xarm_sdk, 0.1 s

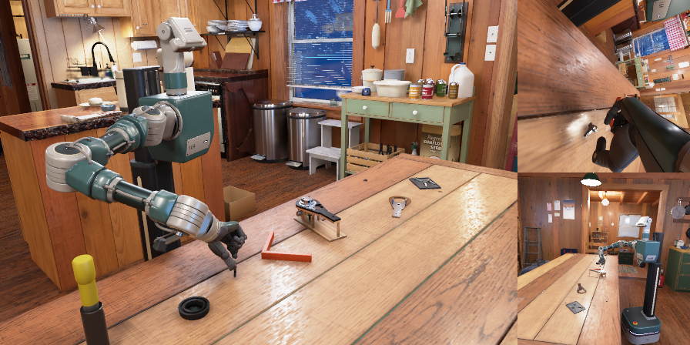R 461 -333 33, 46 24 -85, -46 89 0, 13, tips 17 27 106, 18 67 107, 6 44 73, -10 40 65, -21 39 59. Base. Camera 966 -1110 558, -46 83 -30, 88 48 -4
arm.set_servo_cartesian([460.9, -333.3, 33.0, 179.9, 31.4, -152.6])
arm.set_gripper_position(118)
arm.move_thumb(17.4, 26.9, 105.8)
arm.move_index(17.7, 66.7, 107.3)
arm.move_middle(6.3, 43.7, 73.4)
arm.move_ring(-9.7, 40.5, 65.5)
arm.move_little(-21.1, 39.2, 59.1)
base.move(0.0, 0.0, 0.0)

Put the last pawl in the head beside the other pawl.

arm.set_servo_cartesian([458.3, -332.5, 27.0, 179.9, 35.9, -152.8])
arm.set_gripper_position(88)
arm.move_thumb(17.4, 29.3, 105.3)
arm.move_index(17.4, 64.5, 106.6)
arm.move_middle(6.3, 43.7, 70.4)
arm.move_ring(-9.7, 40.5, 62.9)
arm.move_little(-21.1, 39.1, 56.6)
